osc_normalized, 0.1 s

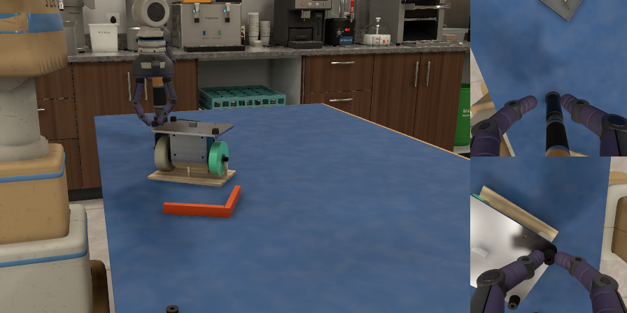R 303 -26 904, -1 0 -100, -100 8 1, 10, tips 0 -13 147, 0 14 147. L 360 350 956, 1 0 -100, 98 -17 1, 26, tips 0 22 146, 0 -21 147. Base. Camera 167 -1175 1139, 26 93 -27, 96 -27 0

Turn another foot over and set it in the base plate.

[0.003, -0.003, -0.011, 0.000, 0.000, 0.000, 1.00, 0.000, 0.000, 0.000, 0.000, 0.000, 0.000, 0.000, 0.000, 0.000, 0.000, 0.000, 0.000, 0.58, 0.000, 0.000, 0.000, 0.000, 0.000, 0.000, 0.000, 0.000, 0.000]
